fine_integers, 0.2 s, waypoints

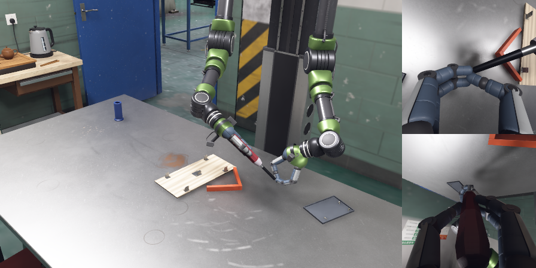R 436 165 174, -37 63 -68, -66 -69 -29, 19, tips 0 -18 144, 12 19 146, -12 18 146. L 376 261 61, 46 -30 -83, -6 -95 31, 0, tips 0 4 128, 12 -3 130, -12 -3 130. Base. Camera 1408 800 836, -67 -59 -46, -67 75 2
43562,16456,17386,-23514,7795,8107,1883,0,-1778,14440,1152,1878,14600,-1152,1750,14558,37595,26081,6133,27404,229,6883,0,0,428,12771,1151,-333,12990,-1152,-322,13006,0,0,0

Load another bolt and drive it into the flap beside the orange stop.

43711,16474,17308,-23503,7788,8117,386,0,29,13731,1151,130,13887,-1151,227,13996,37616,26074,6158,27404,227,6888,0,0,312,12734,1151,-193,12864,-1151,-107,12856,-9,-19,-1
